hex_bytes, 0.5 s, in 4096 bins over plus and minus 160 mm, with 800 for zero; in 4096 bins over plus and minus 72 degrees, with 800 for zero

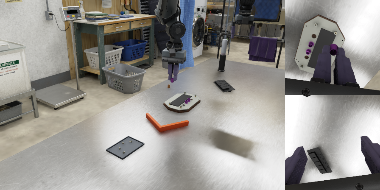R 592 261 1529, 0 100 0, 99 0 -15, 94. L 137 363 1069, 0 100 0, -92 0 39, 12. Base. Camera 513, 0 39 92, 100 0 0

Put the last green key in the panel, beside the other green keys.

8008008008008008000003FE563ABC8028008DEFED800800800
